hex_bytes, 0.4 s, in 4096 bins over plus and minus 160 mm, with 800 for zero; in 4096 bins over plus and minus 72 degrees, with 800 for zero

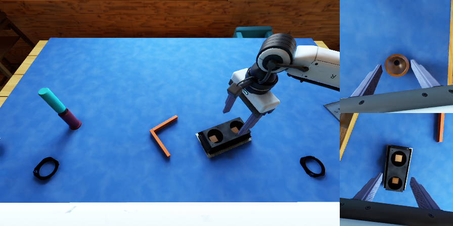R 215 468 287, 0 100 0, -37 0 93, 80. L -663 569 222, 0 100 0, 1 0 -100, 83. Base. Head 0 56. Camera 605, 0 83 56, 100 0 0

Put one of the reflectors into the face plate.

8008008008008008005FE800800800800800800661800800800800800
